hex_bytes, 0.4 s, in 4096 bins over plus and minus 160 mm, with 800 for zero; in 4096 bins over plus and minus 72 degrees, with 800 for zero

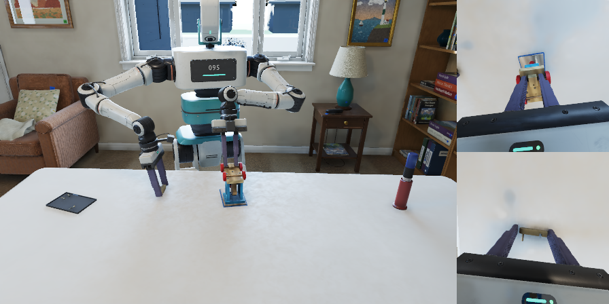R -261 624 1060, 17 98 -2, -11 0 -99, 72. L 10 521 1075, 5 94 -33, 99 0 14, 29. Base. Camera 642, 0 40 91, 100 0 0

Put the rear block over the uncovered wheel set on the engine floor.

80D80D7CE80080080091B7EF8007D0800800800C6E800800800
